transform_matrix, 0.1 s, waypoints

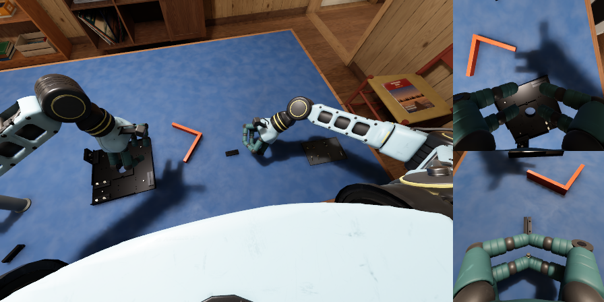R 390 -145 805, 0 70 -72, 100 0 0, 0, tips 19 -5 108, 19 6 108, -19 5 108, -19 -5 108. L 378 175 910, -7 -19 -98, -94 33 0, 26, tips 19 21 109, 19 -21 109, -19 -21 109, -19 21 109. Base. Camera 113 -14 1364, 43 -10 -90, -22 -97 0
right matrix: -0.004 1.000 -0.001 0.390 0.717 0.003 0.697 -0.145 0.697 0.002 -0.717 0.805; gripper: 0.000; thumb: 0.019 -0.005 0.108; index: 0.019 0.006 0.108; middle: -0.019 0.005 0.108; ring: -0.019 -0.005 0.108
left matrix: -0.324 -0.944 -0.067 0.378 -0.924 0.331 -0.193 0.175 0.204 0.000 -0.979 0.910; gripper: 0.026; thumb: 0.019 0.021 0.109; index: 0.019 -0.021 0.109; middle: -0.019 -0.021 0.109; ring: -0.019 0.021 0.109
base: 0.000 0.000 0.000

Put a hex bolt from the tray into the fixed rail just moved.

right matrix: 0.000 1.000 -0.005 0.389 0.644 0.003 0.765 -0.104 0.765 -0.003 -0.644 0.805; thumb: 0.019 0.000 0.104; index: 0.019 -0.002 0.102; middle: -0.019 -0.002 0.102; ring: -0.019 0.001 0.102
left matrix: -0.316 -0.946 -0.067 0.378 -0.926 0.323 -0.196 0.175 0.208 0.000 -0.978 0.910
